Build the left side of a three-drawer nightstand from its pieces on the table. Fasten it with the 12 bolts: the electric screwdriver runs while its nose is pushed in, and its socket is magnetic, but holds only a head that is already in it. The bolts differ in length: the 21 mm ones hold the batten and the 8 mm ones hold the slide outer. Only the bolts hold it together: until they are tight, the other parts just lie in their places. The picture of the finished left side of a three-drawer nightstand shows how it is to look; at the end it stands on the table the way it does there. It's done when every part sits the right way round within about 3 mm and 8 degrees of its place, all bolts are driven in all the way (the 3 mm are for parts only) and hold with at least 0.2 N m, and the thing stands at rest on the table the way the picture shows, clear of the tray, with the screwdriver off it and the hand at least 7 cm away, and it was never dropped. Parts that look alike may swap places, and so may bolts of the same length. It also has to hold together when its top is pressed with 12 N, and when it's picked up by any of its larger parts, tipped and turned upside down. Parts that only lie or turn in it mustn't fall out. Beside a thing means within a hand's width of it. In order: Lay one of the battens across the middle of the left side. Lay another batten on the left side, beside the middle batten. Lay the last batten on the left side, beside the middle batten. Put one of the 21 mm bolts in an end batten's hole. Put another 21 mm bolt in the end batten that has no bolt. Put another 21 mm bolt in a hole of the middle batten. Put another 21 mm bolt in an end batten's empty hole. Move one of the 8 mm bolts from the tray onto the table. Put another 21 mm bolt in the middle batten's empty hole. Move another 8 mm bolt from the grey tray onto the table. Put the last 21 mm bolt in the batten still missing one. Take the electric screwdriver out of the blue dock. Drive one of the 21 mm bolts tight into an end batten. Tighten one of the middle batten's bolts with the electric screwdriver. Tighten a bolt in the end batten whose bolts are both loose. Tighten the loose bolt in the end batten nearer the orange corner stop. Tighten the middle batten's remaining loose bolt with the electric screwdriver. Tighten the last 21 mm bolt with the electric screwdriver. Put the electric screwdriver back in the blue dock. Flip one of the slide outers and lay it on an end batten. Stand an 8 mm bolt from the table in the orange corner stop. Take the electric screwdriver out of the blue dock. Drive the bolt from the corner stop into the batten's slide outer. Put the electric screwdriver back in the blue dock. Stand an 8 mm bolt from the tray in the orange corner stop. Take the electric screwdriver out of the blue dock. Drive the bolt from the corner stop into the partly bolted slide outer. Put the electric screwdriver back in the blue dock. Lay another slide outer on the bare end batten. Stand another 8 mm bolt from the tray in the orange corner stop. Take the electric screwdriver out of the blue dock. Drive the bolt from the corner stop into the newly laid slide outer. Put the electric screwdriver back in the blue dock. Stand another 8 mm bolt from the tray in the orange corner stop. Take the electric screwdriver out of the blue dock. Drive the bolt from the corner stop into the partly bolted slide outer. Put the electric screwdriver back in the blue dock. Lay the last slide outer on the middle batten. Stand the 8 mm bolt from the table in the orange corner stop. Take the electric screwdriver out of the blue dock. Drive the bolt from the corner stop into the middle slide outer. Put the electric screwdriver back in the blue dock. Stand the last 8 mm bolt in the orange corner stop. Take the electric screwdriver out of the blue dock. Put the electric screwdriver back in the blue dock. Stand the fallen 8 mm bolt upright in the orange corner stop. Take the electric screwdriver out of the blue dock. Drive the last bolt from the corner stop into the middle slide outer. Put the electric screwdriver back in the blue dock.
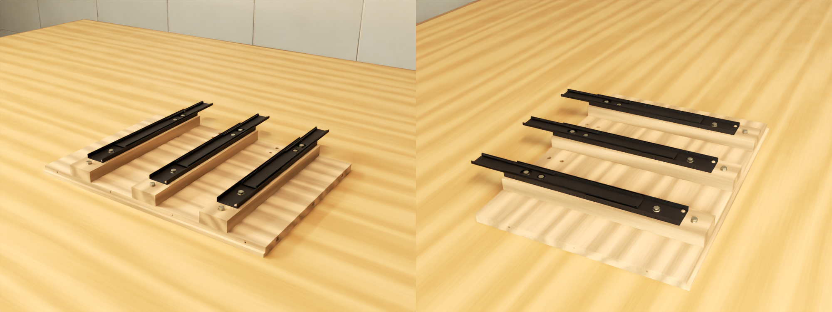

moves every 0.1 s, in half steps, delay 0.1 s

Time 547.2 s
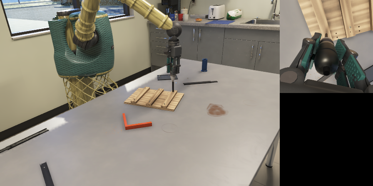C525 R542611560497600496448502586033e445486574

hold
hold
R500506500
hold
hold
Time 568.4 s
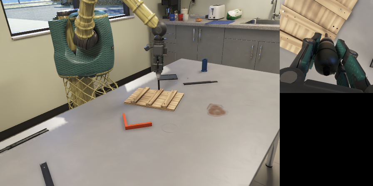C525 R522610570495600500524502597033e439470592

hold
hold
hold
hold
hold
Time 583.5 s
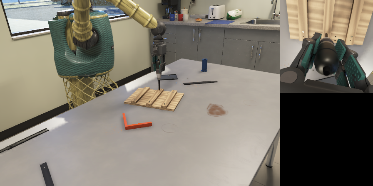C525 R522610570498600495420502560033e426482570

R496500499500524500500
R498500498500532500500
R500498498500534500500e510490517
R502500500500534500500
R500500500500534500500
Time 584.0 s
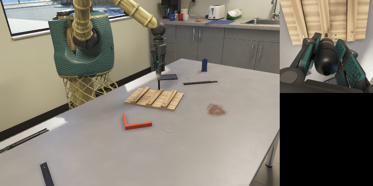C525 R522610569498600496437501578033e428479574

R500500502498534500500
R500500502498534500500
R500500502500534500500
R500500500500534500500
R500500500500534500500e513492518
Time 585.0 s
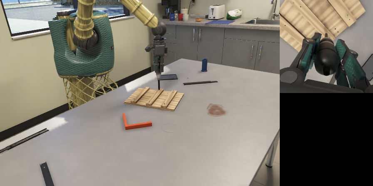C525 R522610570496600498498502600033e436472587

R500502500500534502500
R500500500500534502500
R500500500498524500500e510496511
hold
R500502500500500500500
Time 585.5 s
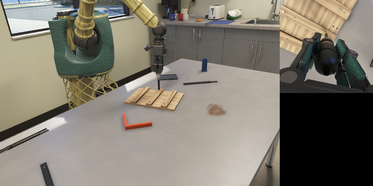C525 R522610570496600499525502597033e439471591

hold
hold
hold
hold
hold
hold
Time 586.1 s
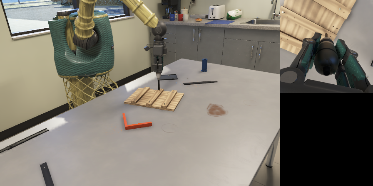C525 R522610570496600499525502597033e438471590

hold
hold
hold
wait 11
R500500500
R502500500500486500500
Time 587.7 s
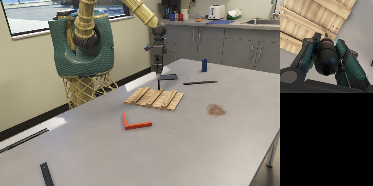C525 R522610570496600499525502597033e438471591

R504498499500472500500
R502498502500466500500
R501498504498466500500
R499498504498466500500
R496498503500466500500
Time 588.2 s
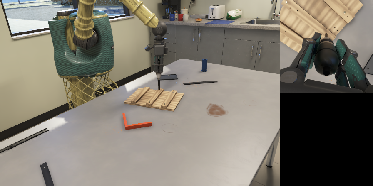C525 R522610570496600498498502600033e436473586

R496496501502466500500
R498496500500466500500
R500498502500466500500
R500498500500466500500
R498498498500466500500
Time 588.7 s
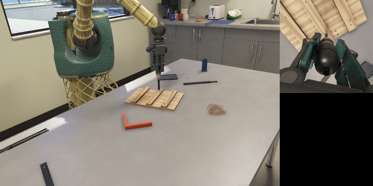C525 R522610570496600497466502594033e431476580

R498500498500466500500
R502500500500466500500e484516474
R502500500500466500500
R502500500500468500500
R504502499500468498500
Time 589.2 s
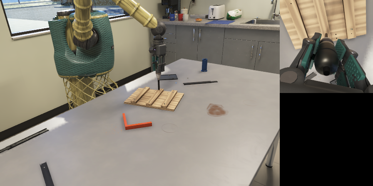C525 R521610569497600496437501578033e427480573

R504500501500466498500
R502500502500468500500
R502500502500480500500
hold
hold
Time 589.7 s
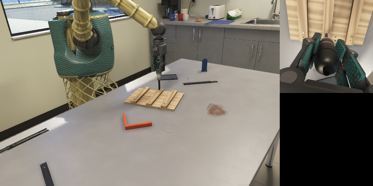C525 R522610569498600496420501560033e426482570

hold
hold
hold
hold
hold
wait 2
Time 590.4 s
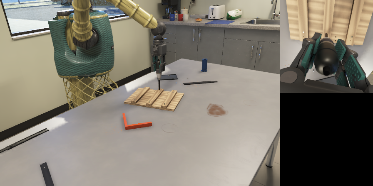C525 R522610569498600496420501560033e426482570

hold
hold
hold
hold
hold
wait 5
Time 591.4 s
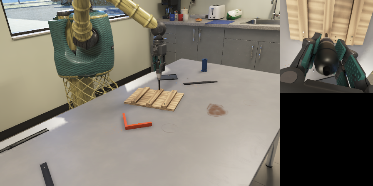C525 R522610569498600496420501560033e426482570

hold
R500496500
R500494500e493502495
R500492500
R500490502
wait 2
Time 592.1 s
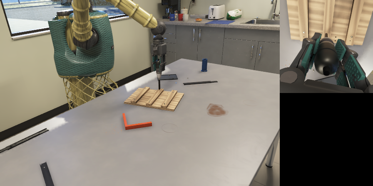C525 R522609569499600496420501560033e425482569

R500498500500498500500
hold
hold
hold
hold
hold
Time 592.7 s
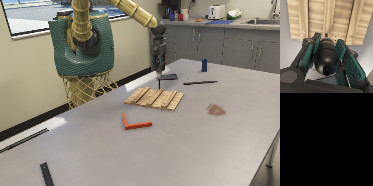C525 R522609569499600496419501559033e425482569

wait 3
R500496502498502500500
R500494502498506500500
R503492504500512500500
R503492504500520500500
R503492504500526500500
R505492505500534500500
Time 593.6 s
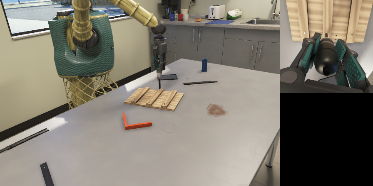C525 R523608569498600496425502567033e426481572

R507494505500538500500
R507496505500540500500e520488523
R507498505500538500500
R507500503500532500500
R505500503500524500500
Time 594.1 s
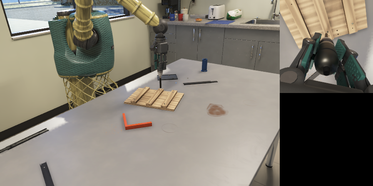C525 R525608571497600497456501590033e432476579

R502500502500516500500
R500500502500510500500
hold
hold
hold
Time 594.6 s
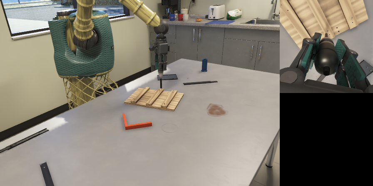C525 R525609571496600497466501594033e434476581

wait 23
R496498499
R490500497500502500500
R486502498
R486502498
R490500499
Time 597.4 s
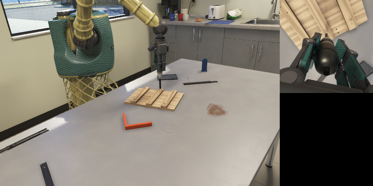C525 R523609570496600497467501594033e432475581

hold
hold
hold
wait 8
R502500502
hold
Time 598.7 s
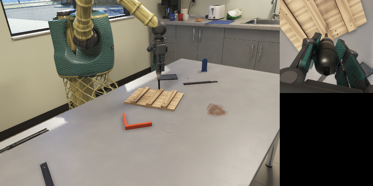C525 R522609570496600497467501594033e432475581

R500500500
R498500500
R498500502
R498500502
R500500500
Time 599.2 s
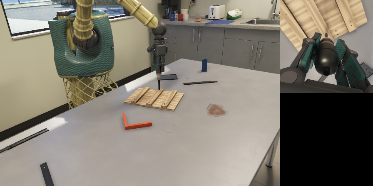C525 R522610570496600497467501594033e432476580

R500498500
hold
hold
hold
hold
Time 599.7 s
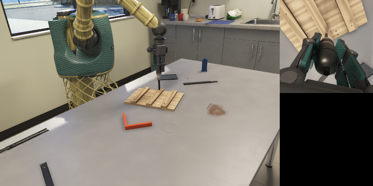C525 R522610570496600497467501594033e432476580

hold
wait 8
R498498500500504500500
R498496502500514500500
R500496502500522500500
R500498502500526500500
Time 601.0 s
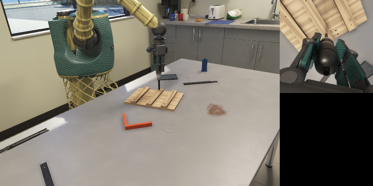C525 R522610570496600498476501597033e433475582

R498498502498526500500
R498498500500526500500
R500498500500526500500
R500498500500526500500
R502498500500524500500
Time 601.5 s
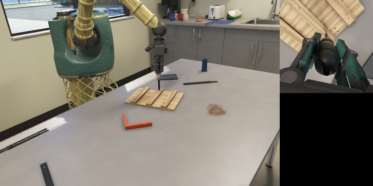C525 R522610570496600499501501600033e436472587

R502498500500524500500
R502498500498526500500
R500498502498526500500
R500496502500520500500
R500496502500510500500
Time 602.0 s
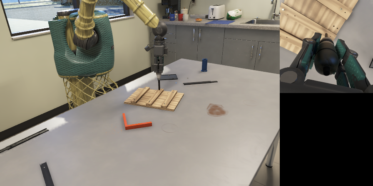C525 R522610570495600499524502597033e440471592

hold
hold
hold
hold
hold
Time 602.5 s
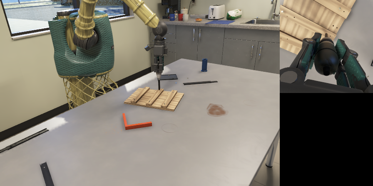C525 R522610570495600500525502597033e440471592

hold
hold
hold
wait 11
R498498500
R498500500
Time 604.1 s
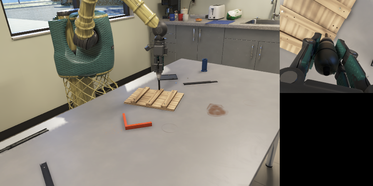C525 R522611570495600500525502597033e440471592

R500500500e499504492
R500496502
hold
hold
hold
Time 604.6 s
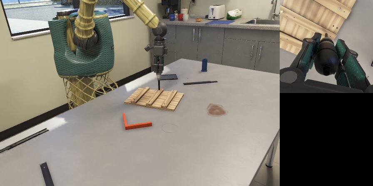C525 R522611570495600500525502597033e440471591

R500496500
hold
hold
hold
hold
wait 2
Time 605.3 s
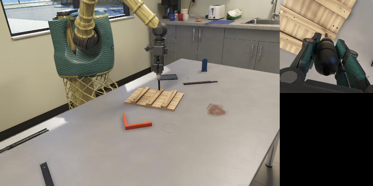C525 R522611570495600500525502597033e440471591

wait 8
Re503498508
hold
R500498502
R500500500
hold
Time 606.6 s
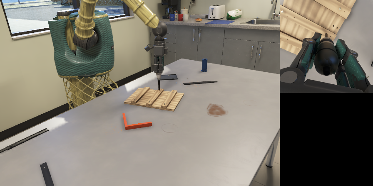C525 R522611570495600500525502597033e440471592

R498502500
R500504500
R500506500
hold
hold
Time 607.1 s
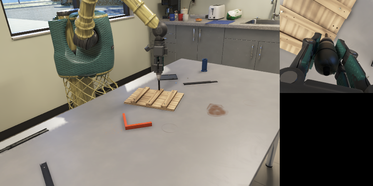C525 R522611570495600500525501597033e440471592

hold
hold
R498506502
hold
R500504500
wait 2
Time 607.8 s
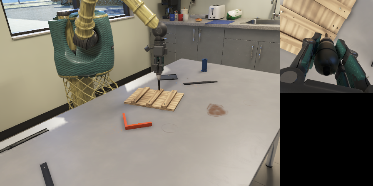C525 R522611570495600500525502597033e440471592

hold
hold
hold
R498506500
hold
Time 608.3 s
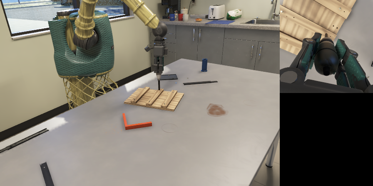C525 R522611570495600500525501597033e440471592

R500506500
hold
hold
hold
hold
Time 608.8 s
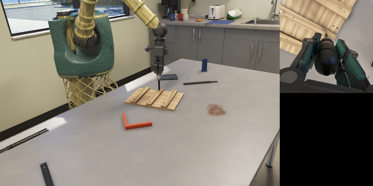C525 R522612570495600500525501597033e441471592

hold
R498506500
hold
hold
hold
